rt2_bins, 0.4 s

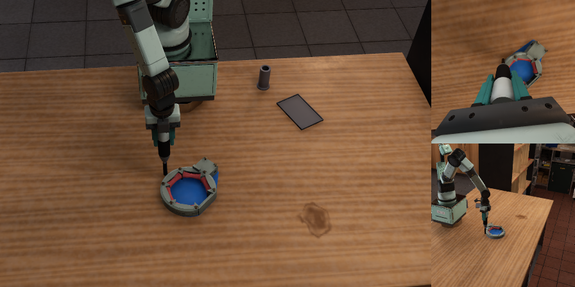R 371 -64 179, 0 1 -100, -1 100 1, 36. Camera 1486 -98 1429, -65 11 -75, 12 99 4

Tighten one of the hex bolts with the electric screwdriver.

0 131 130 128 128 128 128 185
